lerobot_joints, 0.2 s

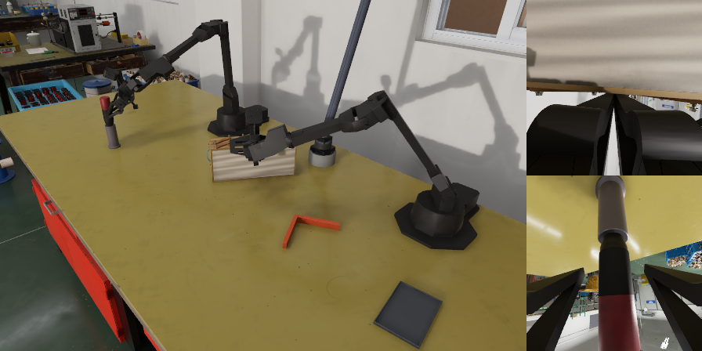R joints -12 4 115 -49 22 62, 523 -623 143, 63 -41 -66, 55 83 1, 66. L joints 50 40 74 77 72 -109, 273 -74 135, -58 -75 -31, 79 -61 -1, 0. Camera 1002 781 664, -58 -64 -50, -74 67 1
{"right_j1.pos": -11.6, "right_j2.pos": 3.9, "right_j3.pos": 115.1, "right_j4.pos": -48.8, "right_j5.pos": 21.6, "right_j6.pos": 61.9, "right_grip.pos": 100, "left_j1.pos": 49.7, "left_j2.pos": 40.0, "left_j3.pos": 73.8, "left_j4.pos": 77.3, "left_j5.pos": 72.2, "left_j6.pos": -109.4, "left_grip.pos": 0}

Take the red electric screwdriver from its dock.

{"right_j1.pos": -12.1, "right_j2.pos": 5.5, "right_j3.pos": 114.4, "right_j4.pos": -50.0, "right_j5.pos": 20.8, "right_j6.pos": 62.8, "right_grip.pos": 99, "left_j1.pos": 49.7, "left_j2.pos": 40.0, "left_j3.pos": 73.8, "left_j4.pos": 77.3, "left_j5.pos": 72.2, "left_j6.pos": -109.4, "left_grip.pos": 0}
